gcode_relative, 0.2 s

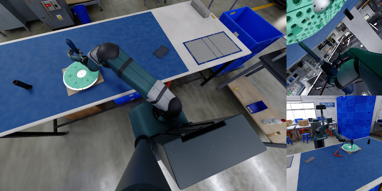R 724 456 167, 100 0 4, 0 100 0, 24, tips 16 29 123, 20 67 125, 5 68 125. Base. Camera -7 155 725, 34 -12 -93, -33 -95 0

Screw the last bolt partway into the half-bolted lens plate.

G91 G1 X0.2 Y0.3 Z-4.0 A0.0 B0.0 C0.0 S8.7
